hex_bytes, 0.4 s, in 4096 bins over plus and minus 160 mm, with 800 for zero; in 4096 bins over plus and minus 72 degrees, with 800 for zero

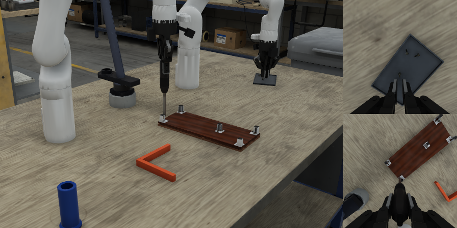R -18 364 1288, 1 100 0, 23 0 -97, 28. L 418 530 1764, 0 100 -2, 93 0 38, 10. Camera 571, 0 38 92, 100 -1 0

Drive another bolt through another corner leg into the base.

7F680F830800800800FFF81D7F7876800800800E1F
